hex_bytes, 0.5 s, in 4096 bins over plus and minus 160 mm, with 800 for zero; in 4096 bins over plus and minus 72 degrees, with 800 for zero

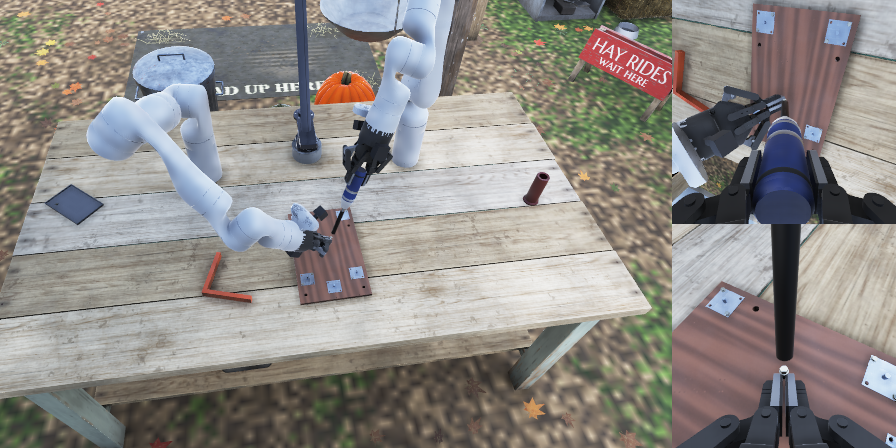R 2 1013 753, 55 71 44, 62 0 -78, 2. L 83 823 816, -30 92 -24, 89 36 28, 34. Camera 1844, 3 78 63, 100 -3 0

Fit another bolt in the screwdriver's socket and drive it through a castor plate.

8098007F7800800800FFF806805882800800800FE9
